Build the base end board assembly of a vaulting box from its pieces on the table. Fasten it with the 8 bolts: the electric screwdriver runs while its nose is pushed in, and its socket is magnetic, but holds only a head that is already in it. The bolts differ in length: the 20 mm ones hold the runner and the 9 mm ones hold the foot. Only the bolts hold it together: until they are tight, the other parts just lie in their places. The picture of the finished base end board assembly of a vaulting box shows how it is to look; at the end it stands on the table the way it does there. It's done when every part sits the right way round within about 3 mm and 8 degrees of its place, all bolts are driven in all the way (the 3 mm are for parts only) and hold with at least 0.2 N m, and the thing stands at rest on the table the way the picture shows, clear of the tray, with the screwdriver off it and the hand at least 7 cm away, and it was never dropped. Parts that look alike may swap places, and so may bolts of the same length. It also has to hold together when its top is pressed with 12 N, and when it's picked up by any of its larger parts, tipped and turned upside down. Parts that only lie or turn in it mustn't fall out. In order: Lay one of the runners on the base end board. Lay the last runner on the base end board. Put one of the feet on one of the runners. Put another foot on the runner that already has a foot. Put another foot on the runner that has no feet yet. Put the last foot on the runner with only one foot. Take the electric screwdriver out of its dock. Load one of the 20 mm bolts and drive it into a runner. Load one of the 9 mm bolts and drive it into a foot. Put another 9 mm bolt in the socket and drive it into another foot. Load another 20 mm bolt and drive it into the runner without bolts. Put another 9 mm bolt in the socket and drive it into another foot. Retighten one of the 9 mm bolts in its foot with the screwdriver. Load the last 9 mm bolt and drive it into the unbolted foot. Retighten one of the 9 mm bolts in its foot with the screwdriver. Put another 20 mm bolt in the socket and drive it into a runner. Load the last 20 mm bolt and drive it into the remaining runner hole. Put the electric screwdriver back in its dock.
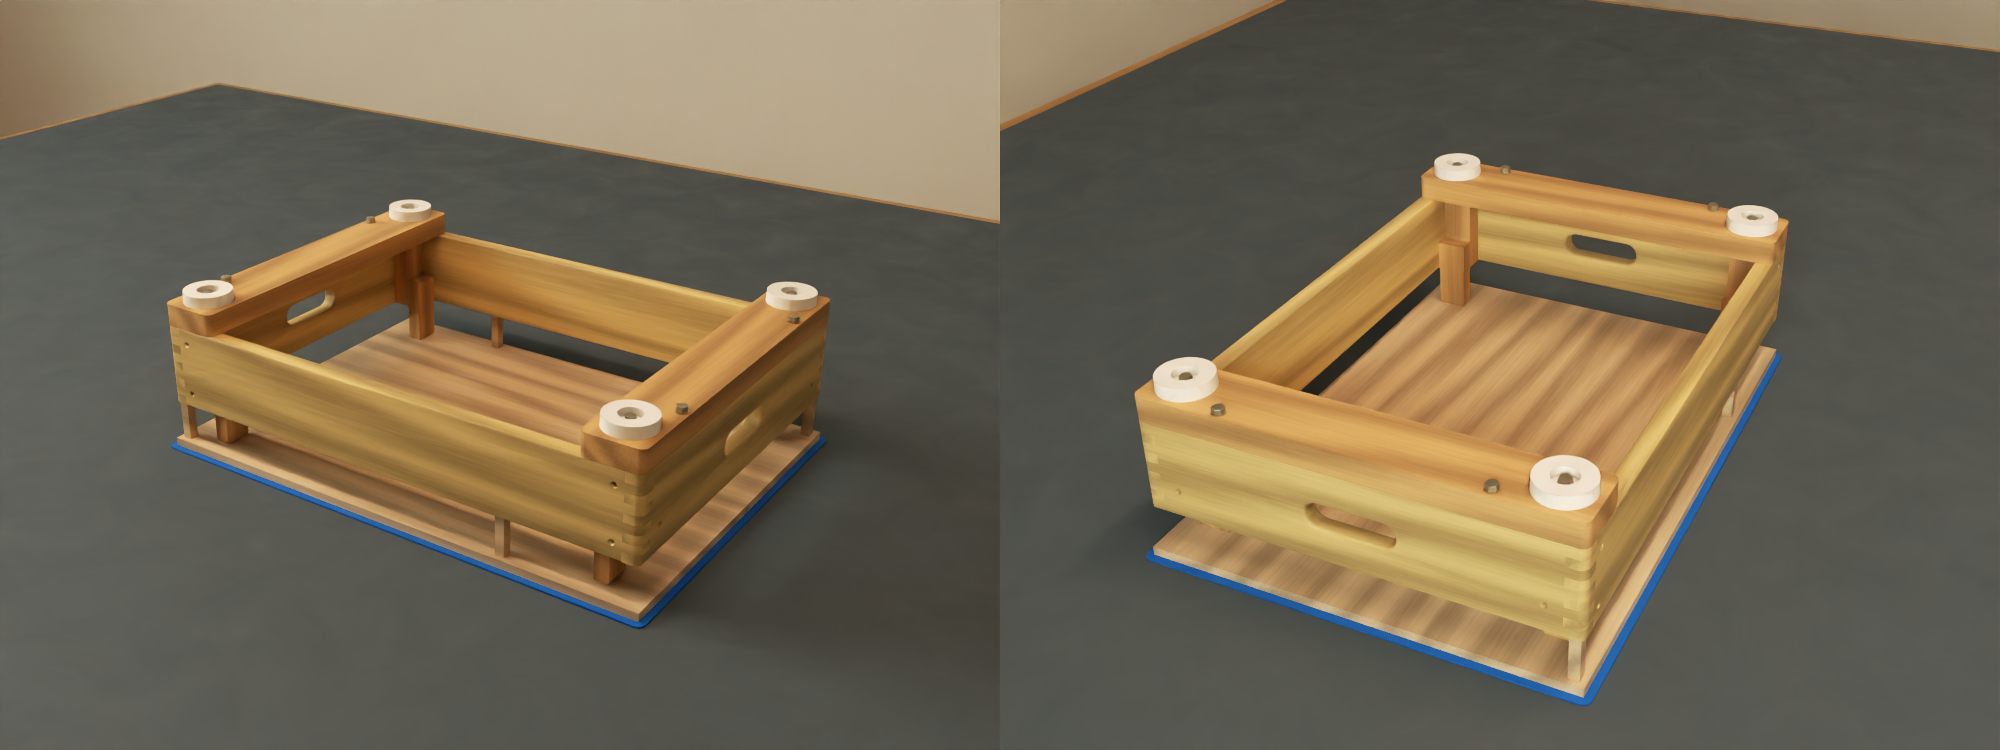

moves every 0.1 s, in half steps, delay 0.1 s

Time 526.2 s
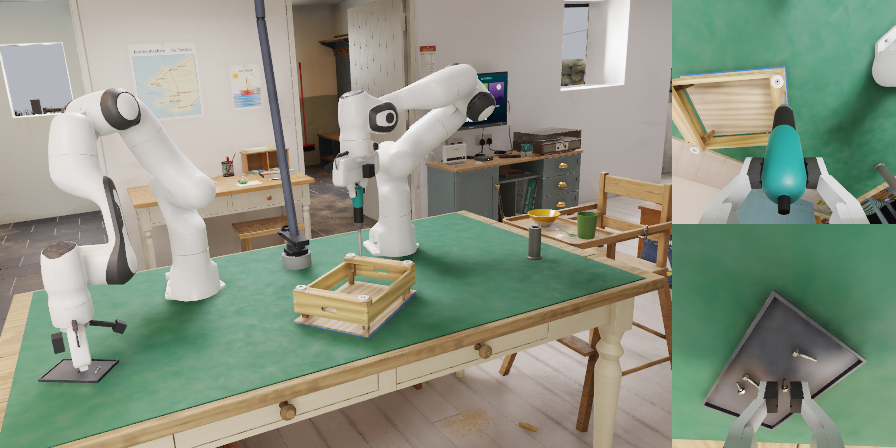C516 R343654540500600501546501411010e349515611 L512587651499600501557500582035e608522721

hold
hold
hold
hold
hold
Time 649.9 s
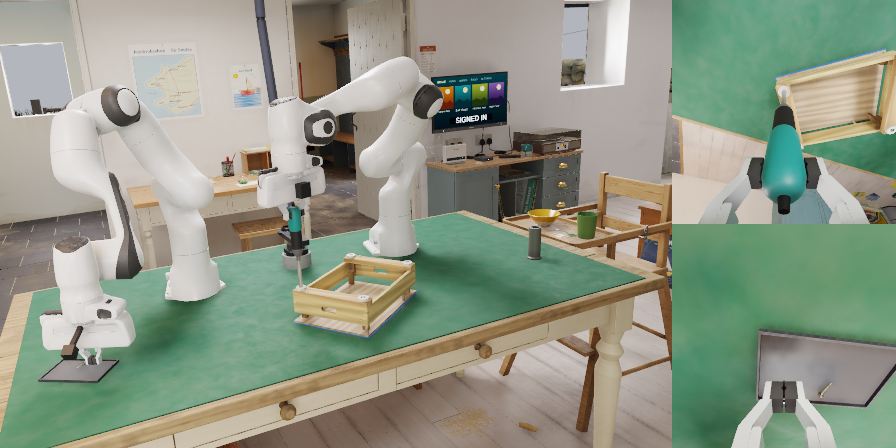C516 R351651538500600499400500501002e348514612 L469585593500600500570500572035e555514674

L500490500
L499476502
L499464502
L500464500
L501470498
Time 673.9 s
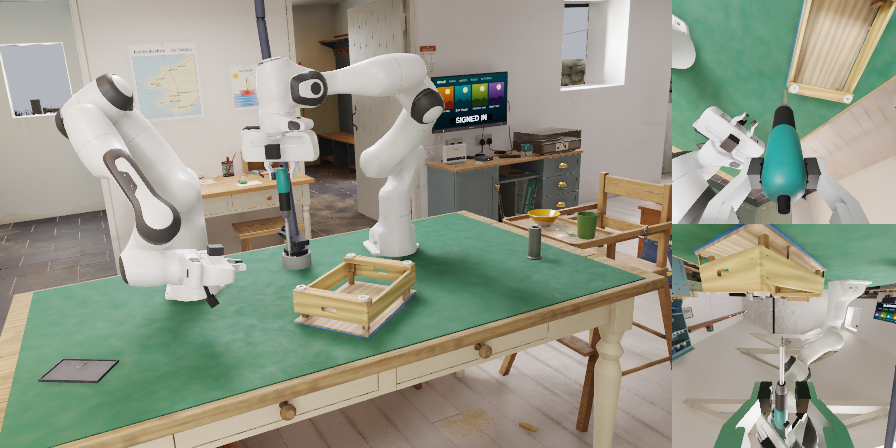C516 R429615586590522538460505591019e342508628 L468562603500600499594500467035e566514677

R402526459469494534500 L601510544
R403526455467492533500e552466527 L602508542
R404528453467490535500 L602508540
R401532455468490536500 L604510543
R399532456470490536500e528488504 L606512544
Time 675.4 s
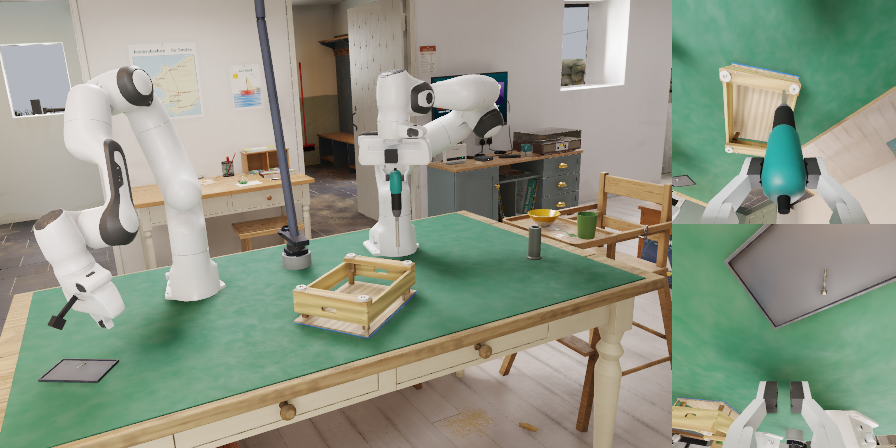C516 R349637552517598508420509559011e352504628 L540575633500600500594500467035e618536724

R438538472486488527500e471526469 L501512503
R465544484492494516500
R487540493495498509500
R499528497
R503514499
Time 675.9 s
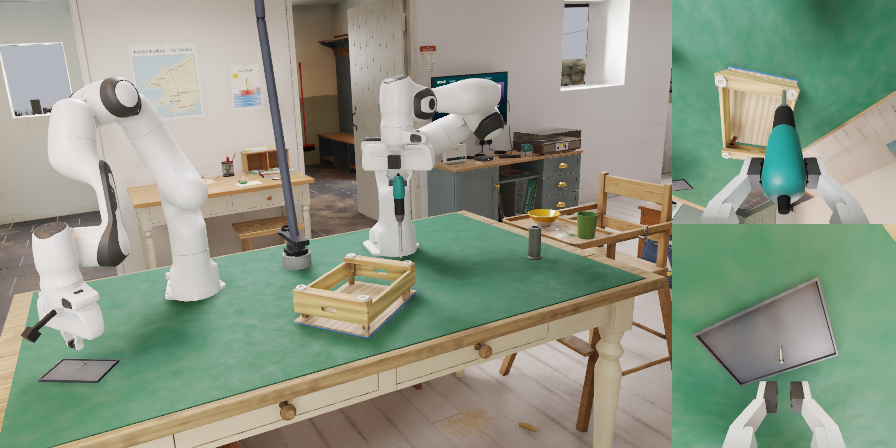C516 R338646546500600500415500553011e346510621 L540578634500600500594500467035e618536724

L499498502
hold
hold
hold
hold
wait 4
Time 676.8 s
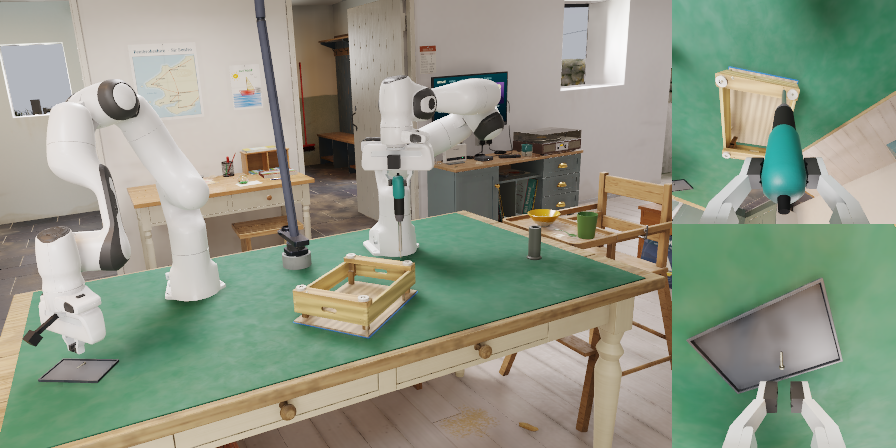C516 R338647546499600499415500553011e346510620 L540578634500600500594500467035e618537724

hold
hold
hold
hold
hold
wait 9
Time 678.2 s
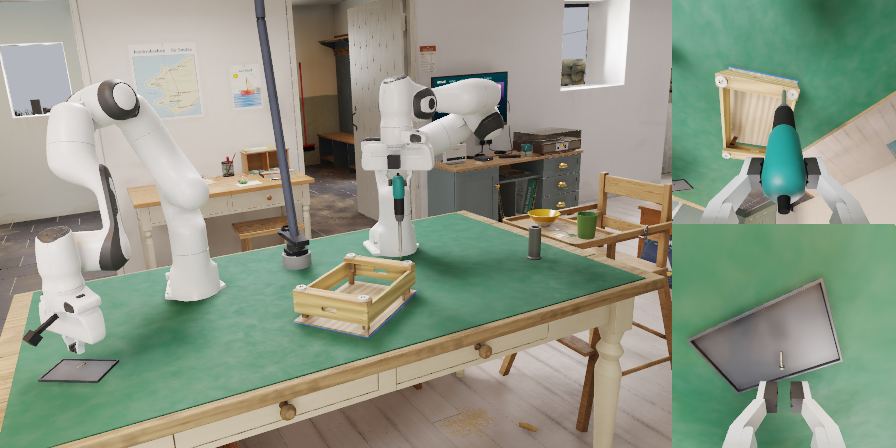C516 R338647546499600499415500553011e346510620 L540578634500600500594500467035e618537724

hold
hold
hold
hold
hold
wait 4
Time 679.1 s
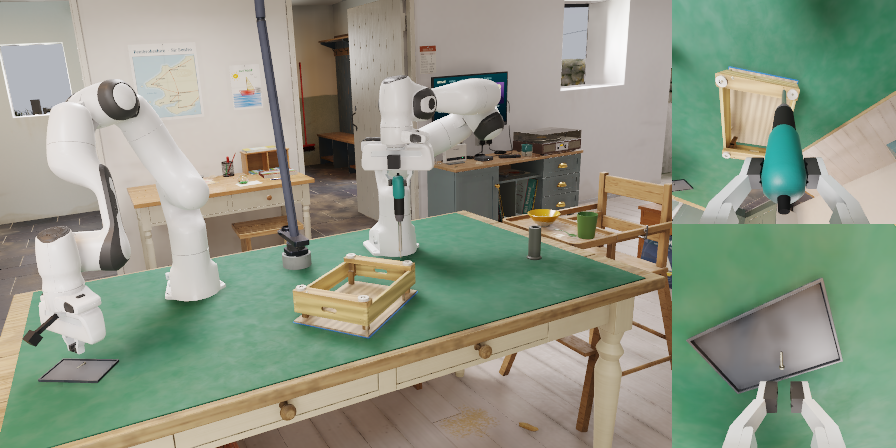C516 R338647546499600499415500553011e346510620 L540578634500600500594500467035e618537724

hold
hold
hold
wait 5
R500502500 L501500498
R501512498 L501506498
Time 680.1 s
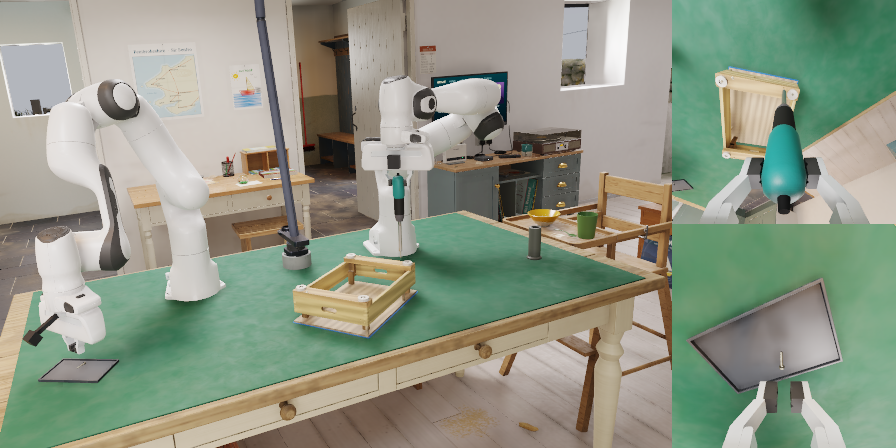C516 R338647546499600499415500553011e346510620 L540578634500600500594500467035e618537724

R501522496501498498500 L501510498
R501528498 L498508499
R498528499498498499500 L498504499
R499526502498498499500
R500518500
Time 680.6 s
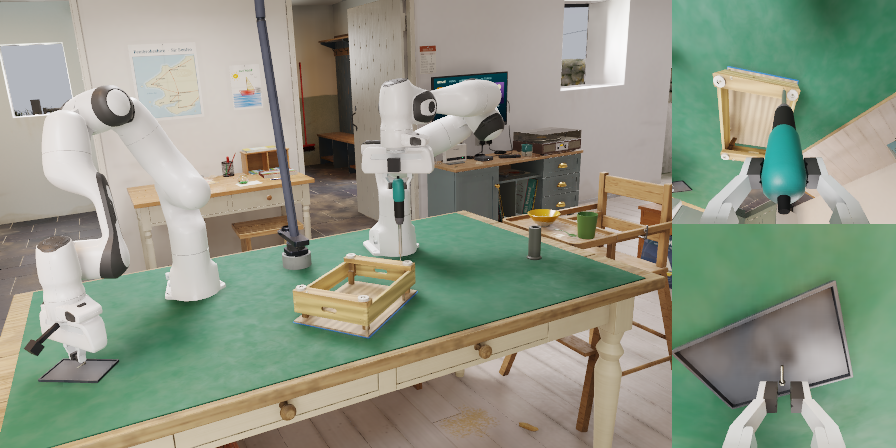C516 R338654546500600499414501551011e342514616 L540580634500600500594500467035e619537724

hold
hold
R498500499
hold
hold
hold
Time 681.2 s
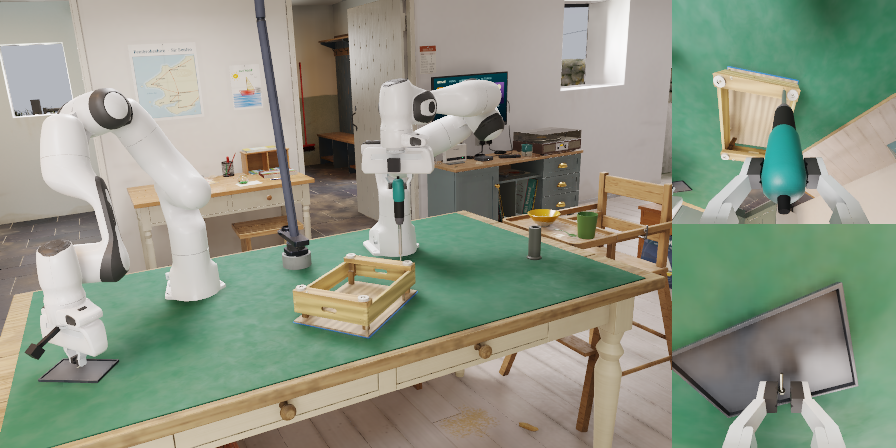C516 R338655546501600499414501551011e342515616 L540580634500600500594500467035e619537724

hold
hold
hold
hold
hold
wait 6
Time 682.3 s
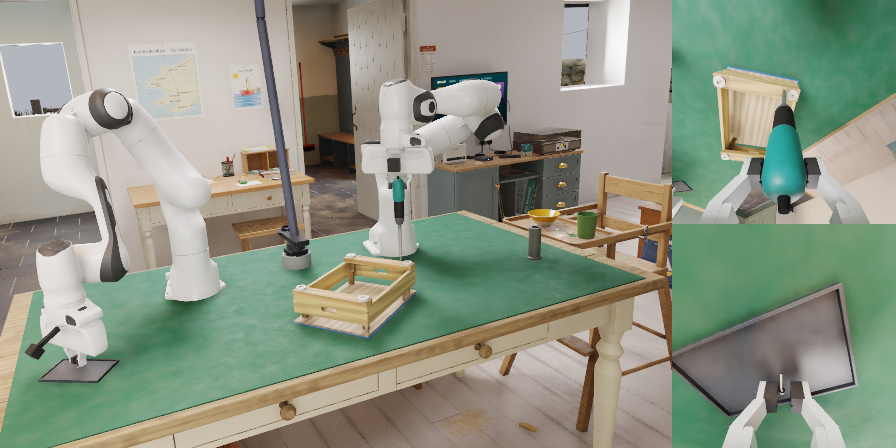C516 R338655546500600499414501551011e342515616 L540580634500600500594500467035e619537724

hold
hold
hold
hold
hold
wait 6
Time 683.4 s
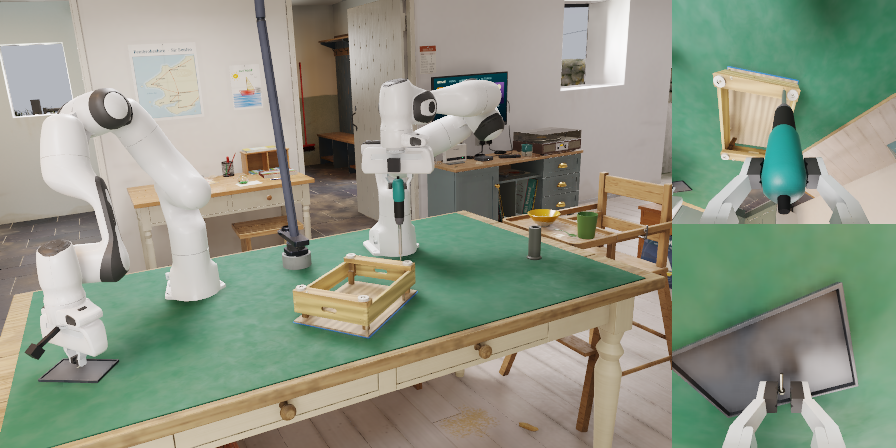C516 R338655546500600499414501551011e342515616 L540580634500600500594500467035e619537724

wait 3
R501502498 L499502502
R503504499 L499504504
R503506499 L499506502
R501504498 L500504500
R499504497 L500502500
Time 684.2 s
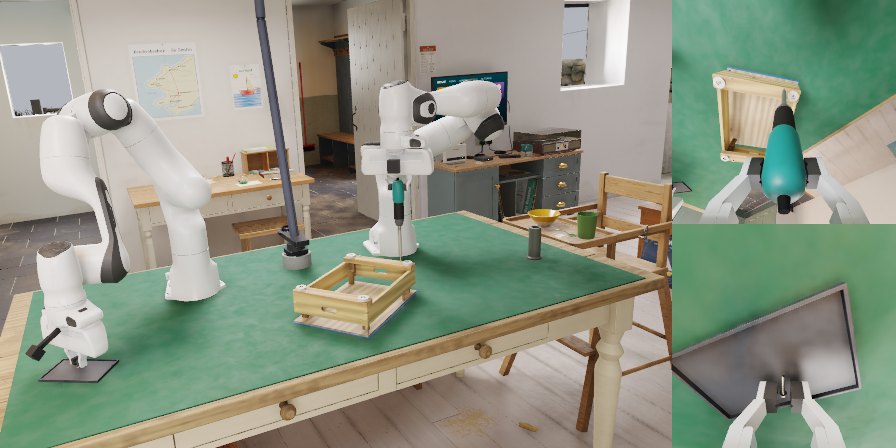C516 R338656545501600499414501551011e342516615 L540581634500600500594500467035e619537724

R501504498 L500502500
R502504501
R502502501 L500502500
R500502500
hold
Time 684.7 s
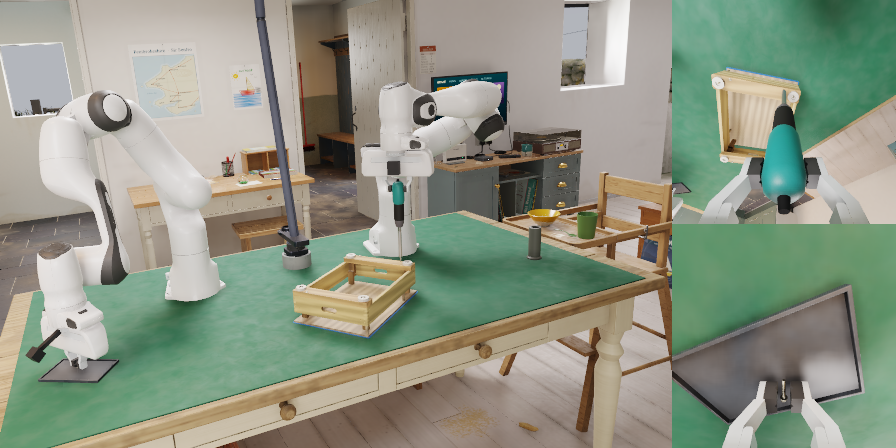C516 R338657545501600499414501551011e342516614 L540582634500600500594500467035e619537724

hold
hold
hold
hold
hold
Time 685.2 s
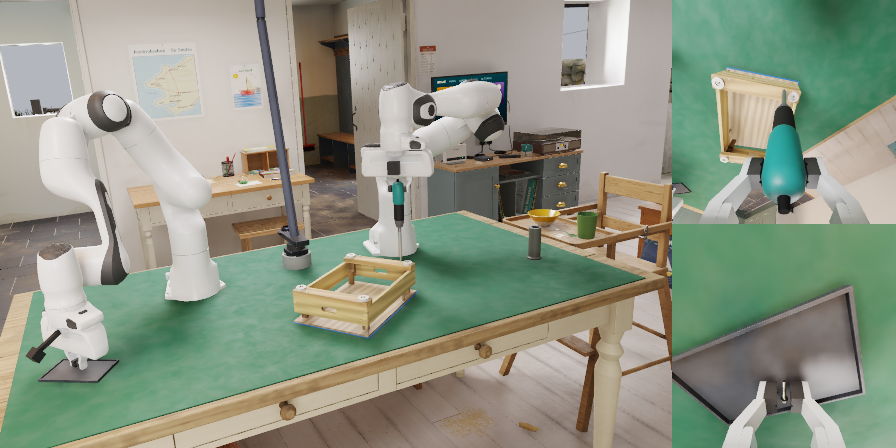C516 R338657545501600499414501551011e342516614 L540582634500600500594500467035e619537724

hold
hold
hold
hold
hold
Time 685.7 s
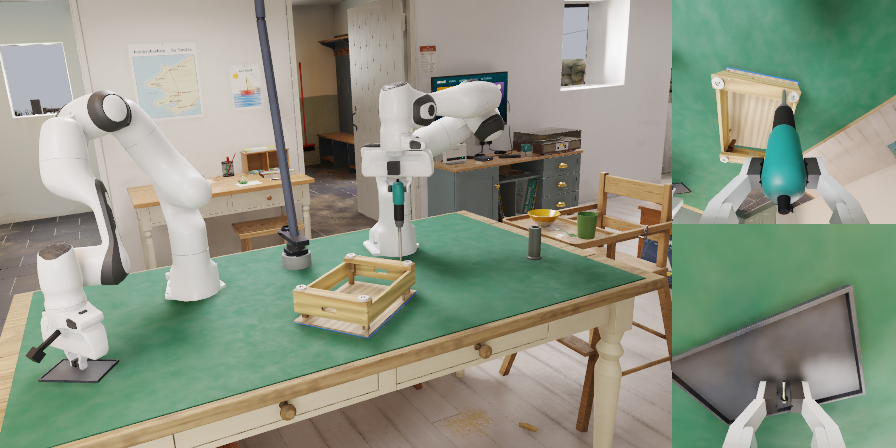C516 R338657545500600499414501551011e342516614 L540582634500600500594500467035e619537724

hold
hold
hold
hold
hold
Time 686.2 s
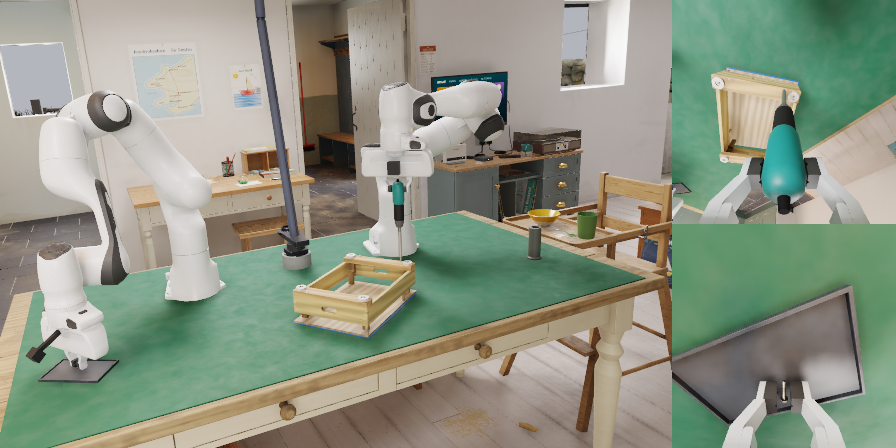C516 R338657545500600499414501551011e342516614 L540582634500600500594500467035e619537724

L500500500
R502500501 L500504500
R502502501 L500506500
L500508500
L501508498
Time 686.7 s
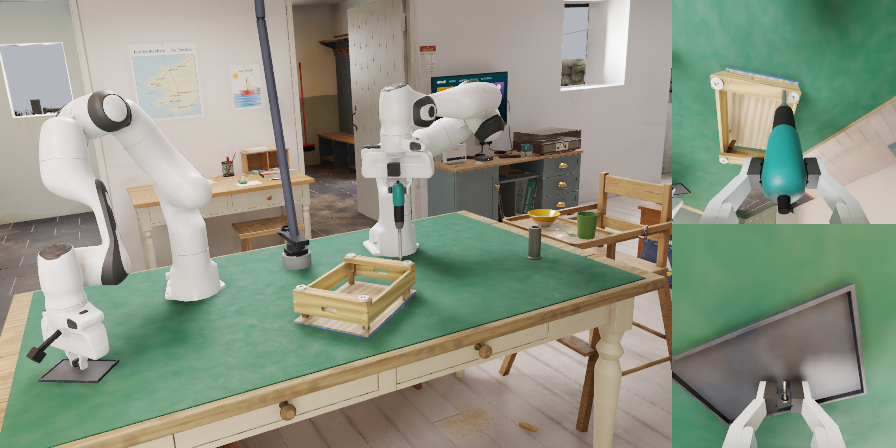C516 R338657545501600499414501551011e342516614 L540584634500600500594500467035e619538724

L503508499
L500506500
L500508500
L500508500
L500508500
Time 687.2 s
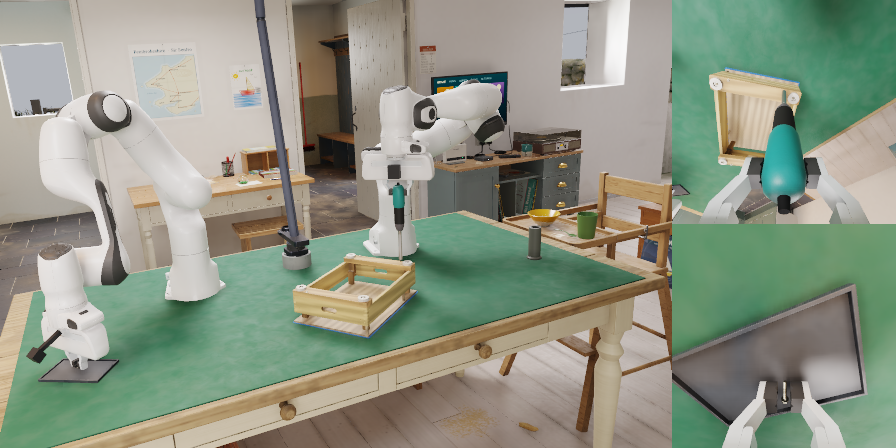C516 R338657545501600499414501551011e342516614 L540585634499600500594501467035e619538724

hold
L500508500
hold
L500508500
L499510502
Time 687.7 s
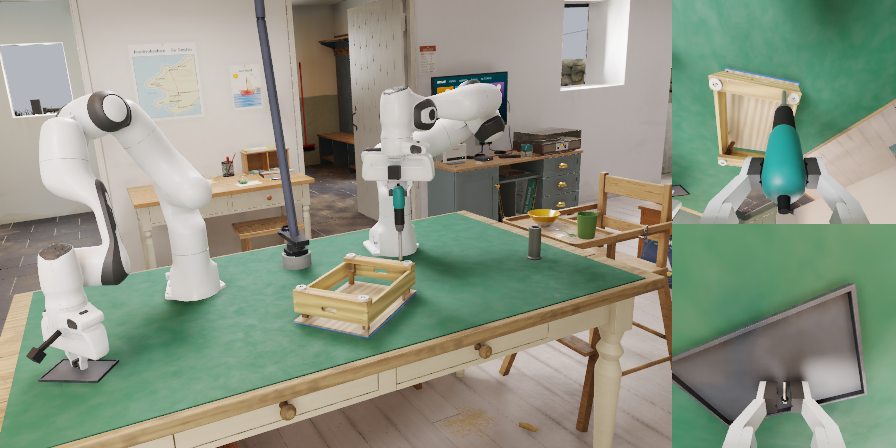C516 R338657545501600499414501551011e342516614 L540585634499600501594501467035e619538723

hold
hold
hold
L497510501
hold
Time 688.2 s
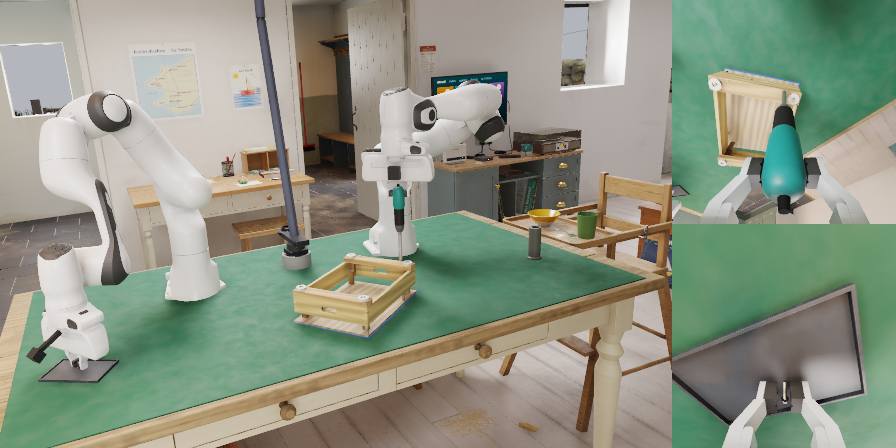C516 R338657545501600499414501551011e342516614 L540586634500600500594500467035e619538724

hold
L500510500
hold
L500512500
hold
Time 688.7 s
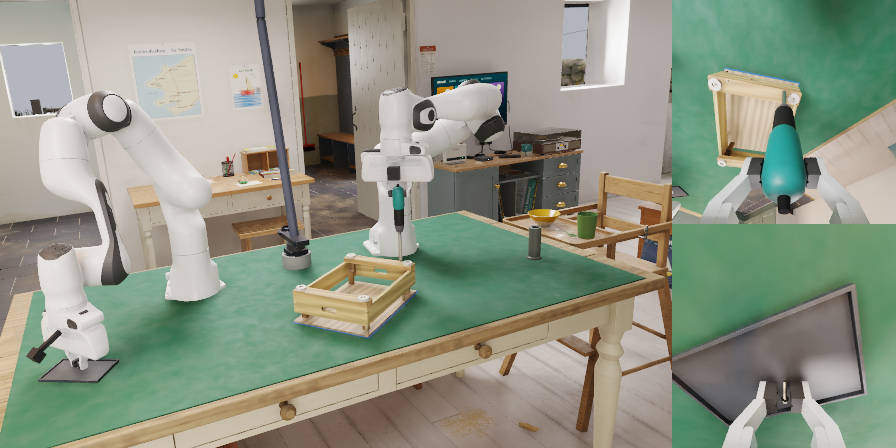C516 R338657545501600499414501551011e342516614 L540586634500600500594500467035e619538723

L501512503
hold
hold
L499512502
hold
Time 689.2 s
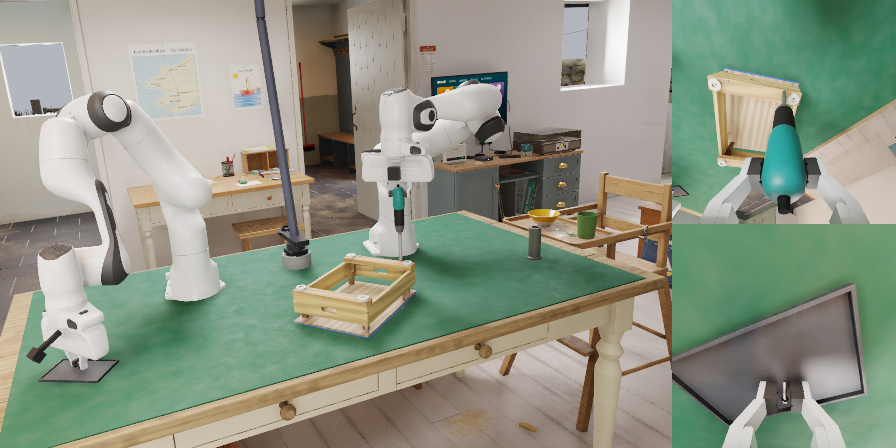C516 R338657545501600499414501551011e342516614 L540586634500600500594500467035e619538724

hold
hold
hold
hold
hold
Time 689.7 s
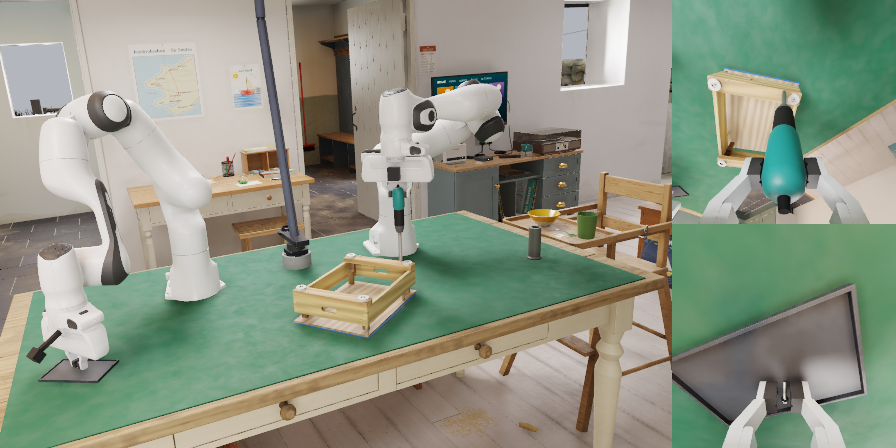C516 R338657545501600499414501551011e342516614 L540586634500600500594500467035e619538724

hold
hold
hold
hold
hold
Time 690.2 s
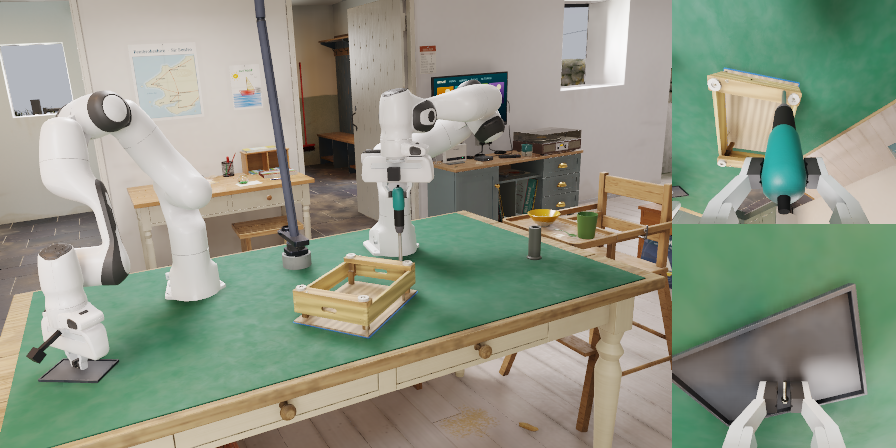C516 R338657545501600499414501551011e342516614 L540586634500600500594500467035e619538724

hold
hold
hold
hold
hold
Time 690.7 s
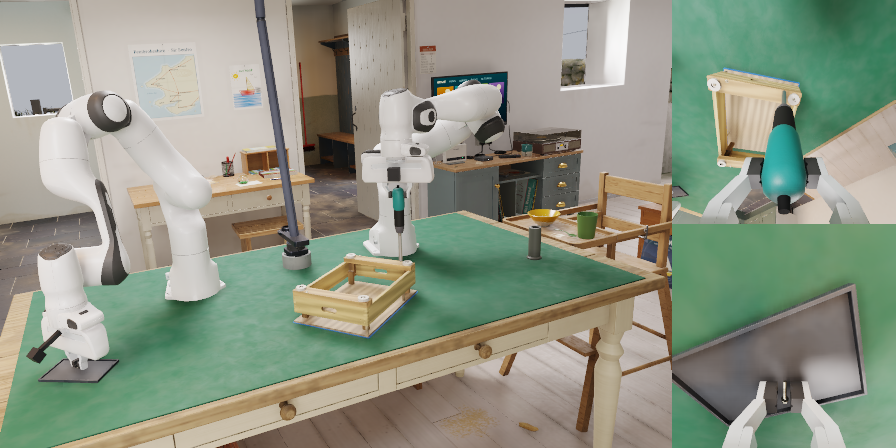C516 R338657545501600499414501551011e342516614 L540586634500600500594500467035e619538724

hold
hold
hold
hold
hold
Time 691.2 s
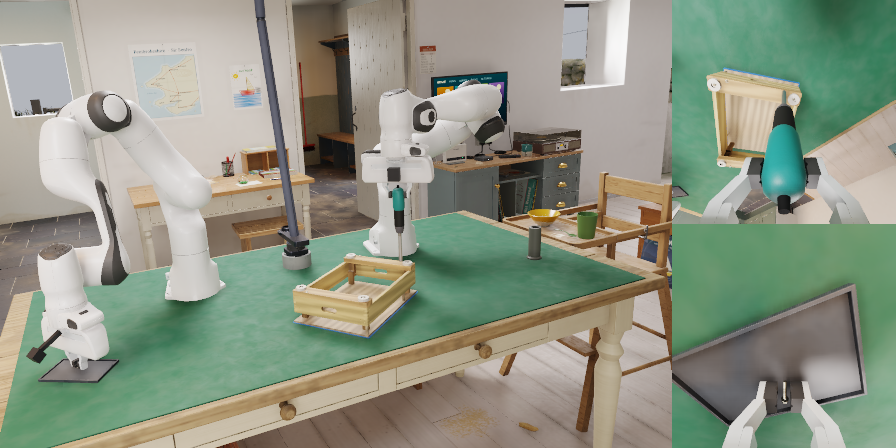C516 R338657545501600499414501551011e342516614 L540587634500600500594500467035e619538724

hold
hold
hold
hold
hold
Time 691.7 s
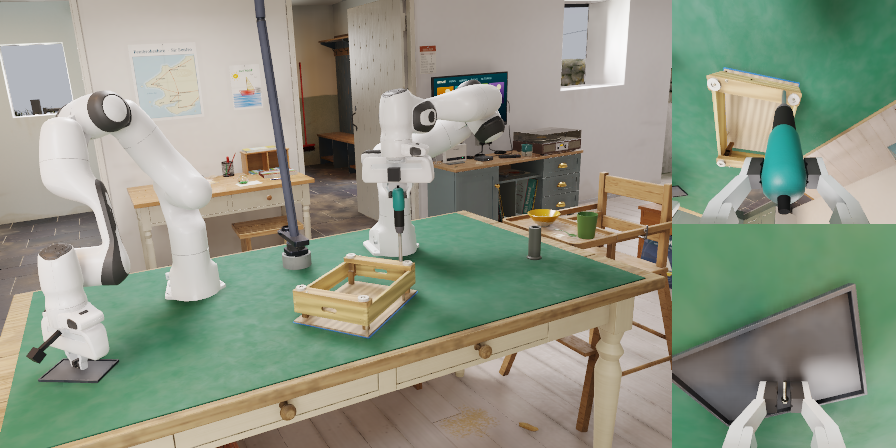C516 R338657545501600499414501551011e342516614 L540587634500600500594500467035e619538724

hold
hold
hold
hold
hold
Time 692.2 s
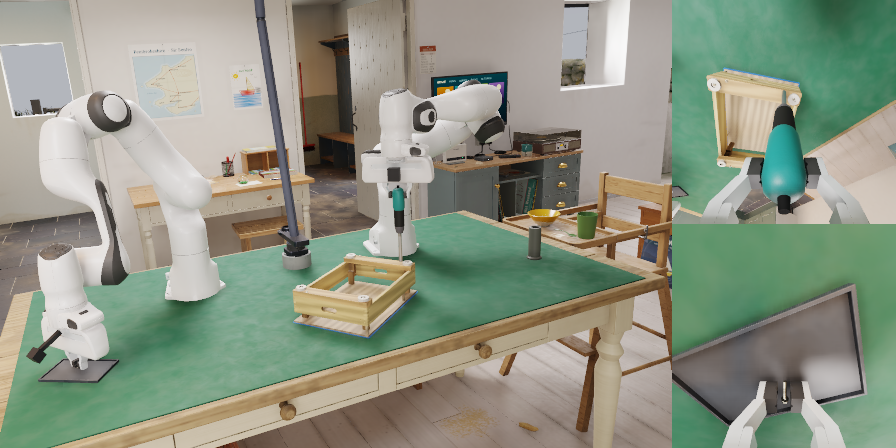C516 R338657545501600499414501551011e342516614 L540587634500600500594500467035e619538724

hold
hold
hold
hold
hold
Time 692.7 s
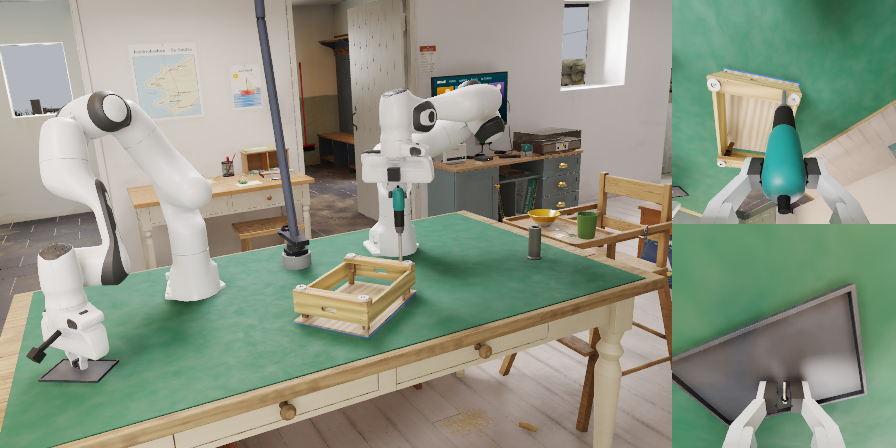C516 R338657545501600499414501551011e342516614 L540587634500600500594500467035e619538724

hold
hold
hold
hold
hold
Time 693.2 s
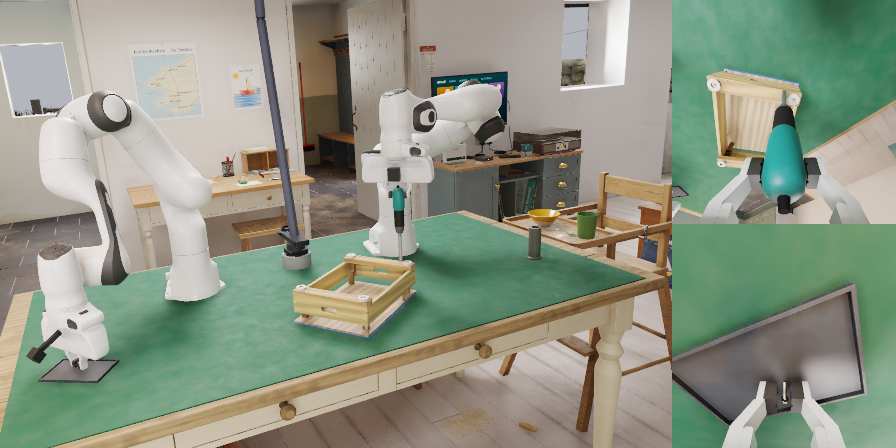C516 R338657545501600499414501551011e342516614 L540587634500600500594500467035e619538724

hold
hold
hold
hold
hold
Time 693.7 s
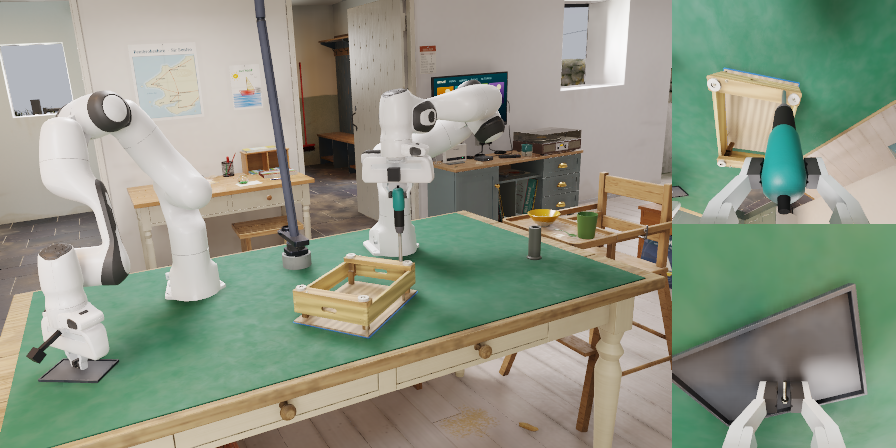C516 R338657545501600499414501551011e342516614 L540587634500600500594500467035e619538724

hold
hold
hold
L499502502
L499496502
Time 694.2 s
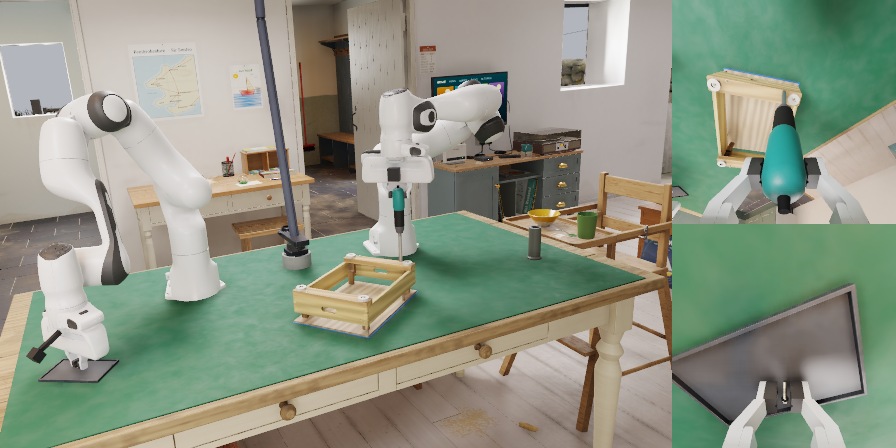C516 R338657545501600499414501551011e342516614 L540586634500600500594500467035e619538724

L500494500
L500494500
L500494500
L500490500
L501480498
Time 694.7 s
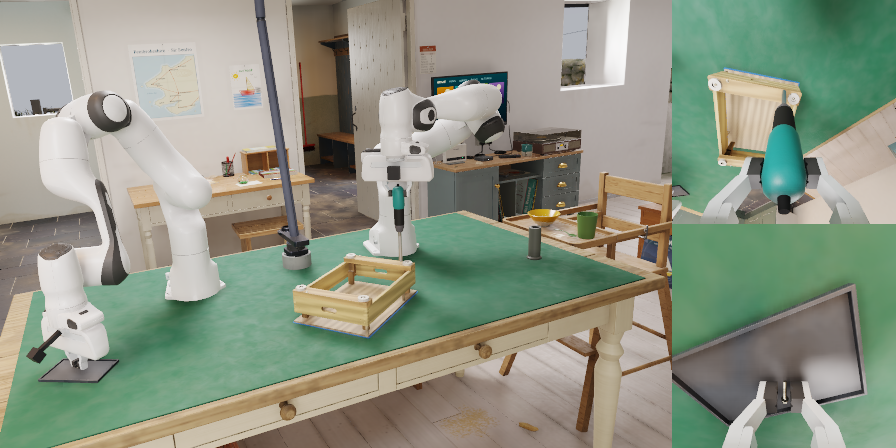C516 R338657545500600499414501551011e342516614 L540585634500600500594500467035e619538724

L499470497
L505458491
L512450483
L520464473
L520486469
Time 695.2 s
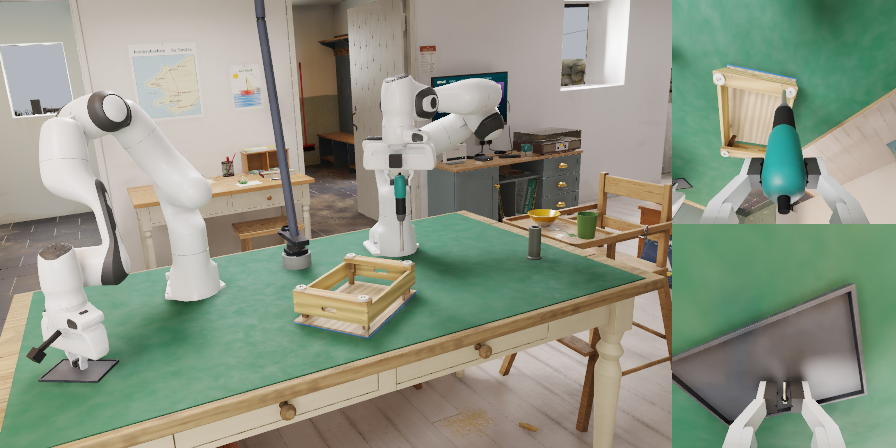C516 R338657545501600499414501551011e342516614 L542576631499600500594501467035e618536722

L514506477
L506514489
hold
L500502500
hold
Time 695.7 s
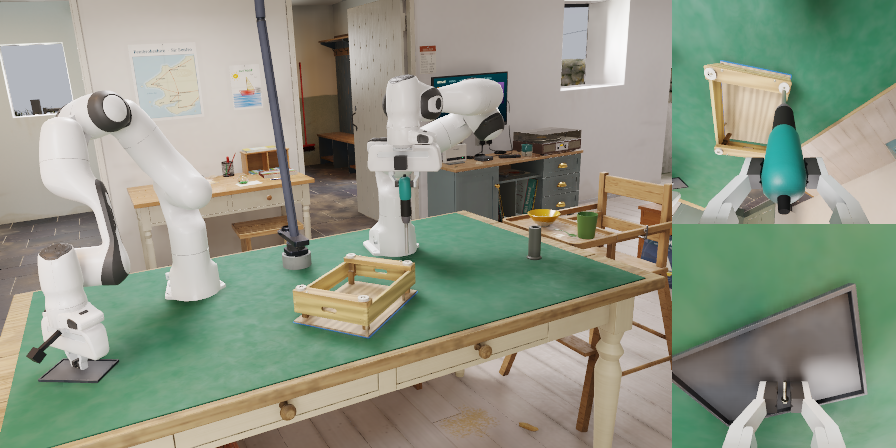C516 R338657545501600499414501551011e342516614 L544578628500600500594500467035e618536721

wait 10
L500504500
L499514502
L499524502
L499524502
L500518500
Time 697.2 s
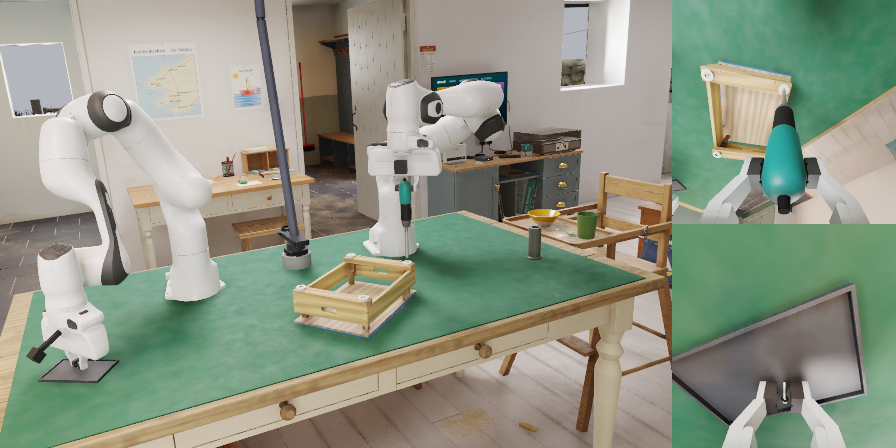C516 R338657545500600499414501551011e342516614 L544582628500600500594500467035e619537721

L500508500
L500504500
hold
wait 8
L501500498
L503504499
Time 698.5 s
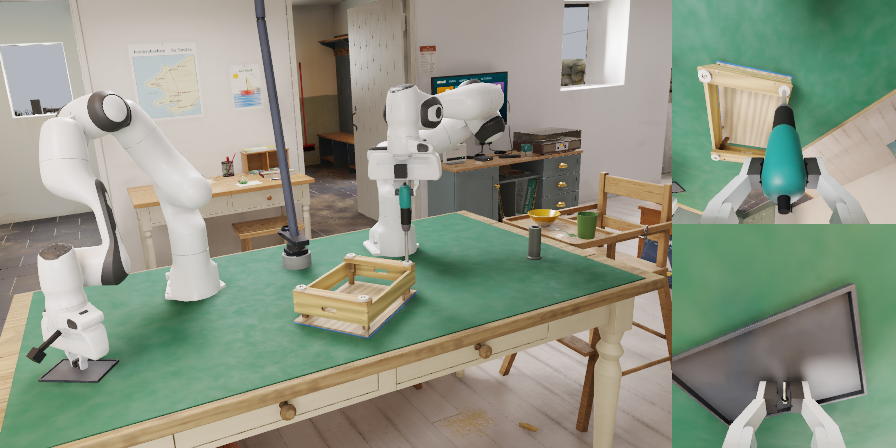C516 R338657545501600499414501551011e342516614 L544584628500600500594500467035e619538721

hold
L502502501
L500502500
L500504500
L498504499
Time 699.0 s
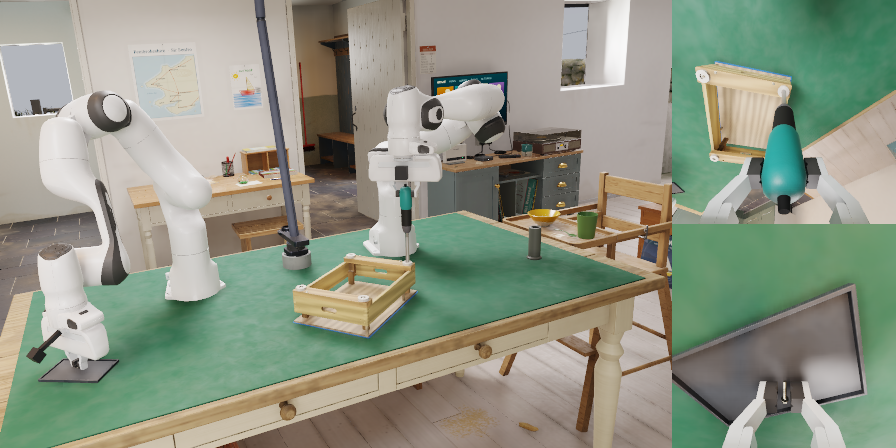C516 R338657545501600499414501551011e342516614 L544585628500600500594500467035e619538721

L500506500
L500508500
L500508500
L500508500
hold
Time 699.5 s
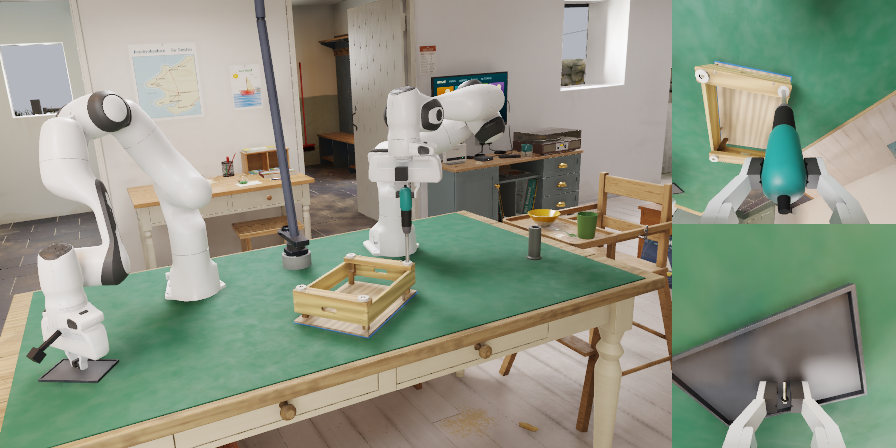C516 R338657545501600499414501551011e342516614 L544585628499600500594501467035e619538721

L502510501
hold
L502508501
hold
hold
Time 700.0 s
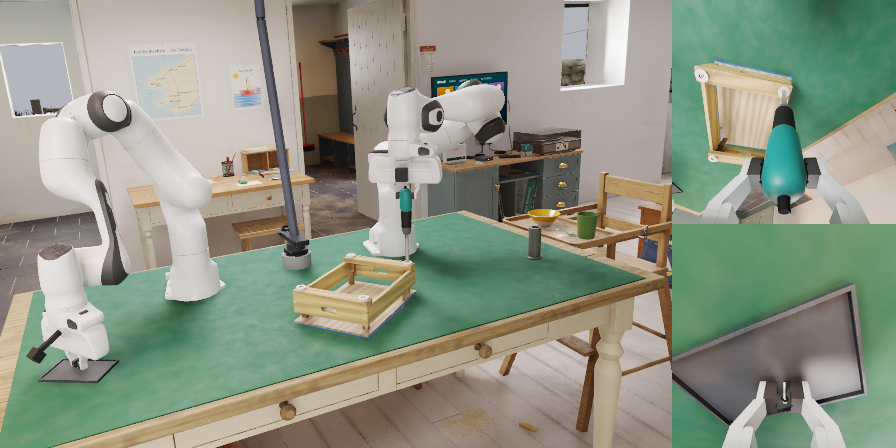C516 R338657545501600499414501551011e342516614 L544586628499600500595501467035e619538721

hold
hold
hold
hold
hold
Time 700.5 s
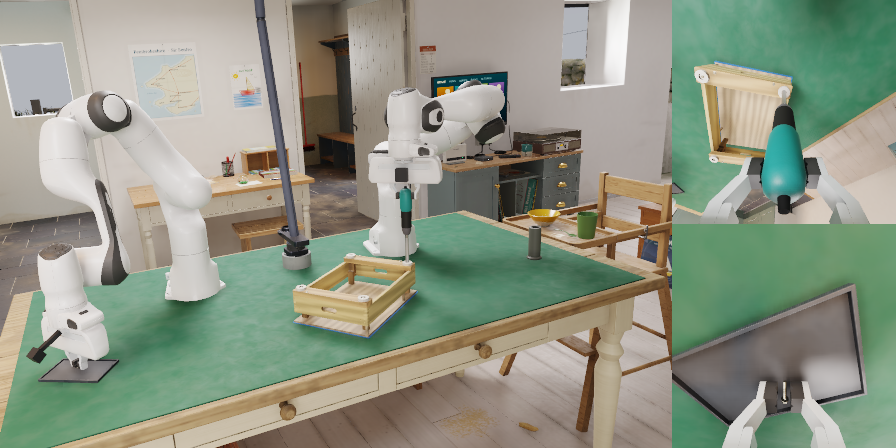C516 R338657545501600499414501551011e342516614 L544586628499600500594501467035e619539721

hold
hold
hold
hold
hold
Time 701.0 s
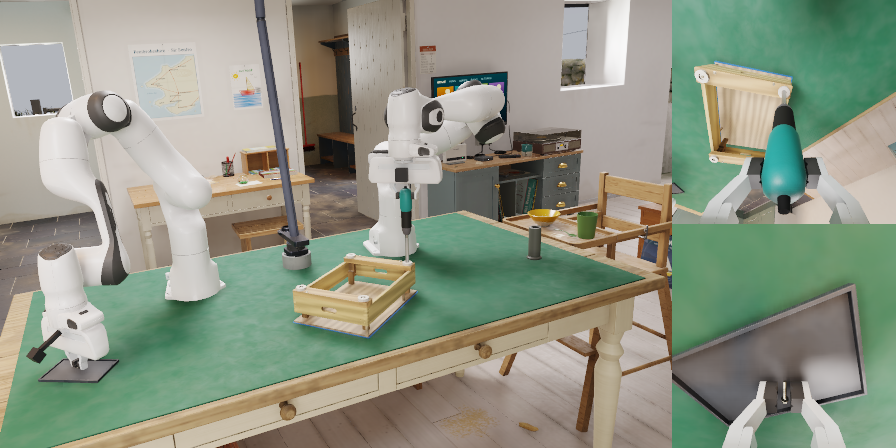C516 R338657545501600499414501551011e342516614 L544586628499600500594501467035e619539721

hold
hold
hold
hold
hold
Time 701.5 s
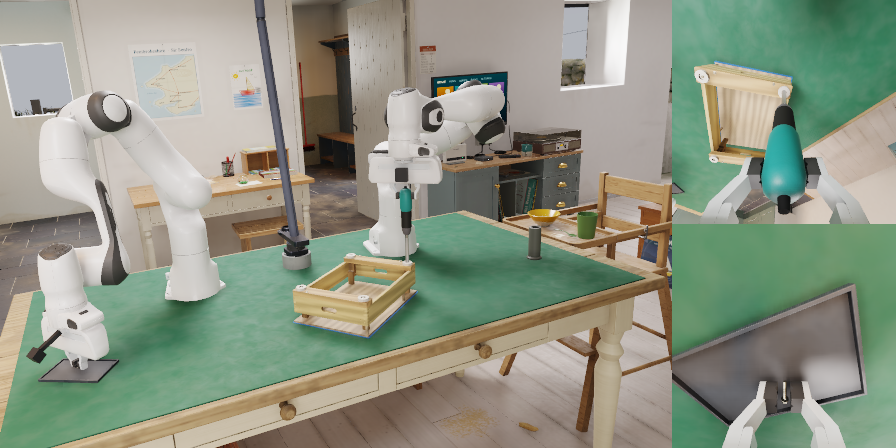C516 R338657545501600499414501551011e342516614 L544586628499600500594501467035e619539721

hold
hold
hold
R500500500500500500489
L500500500
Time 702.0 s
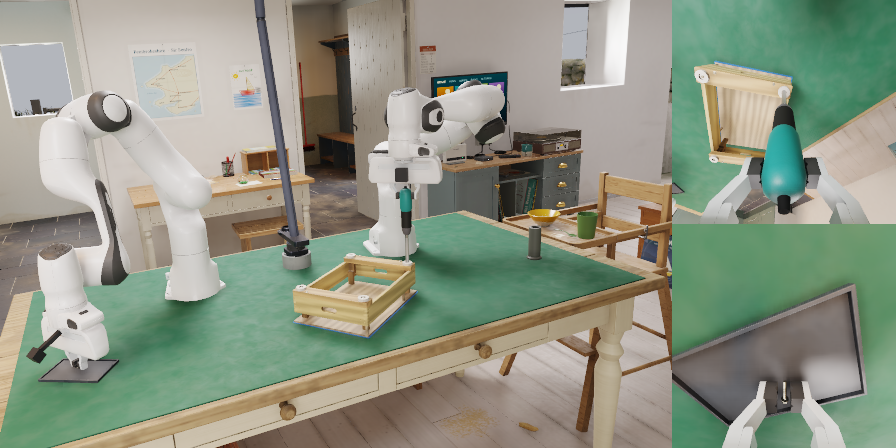C516 R338657545501600499414501551011e342516614 L544586628499600500594501467035e619539721

L499496502
L499496502
L499496502
L500494500
L500490500
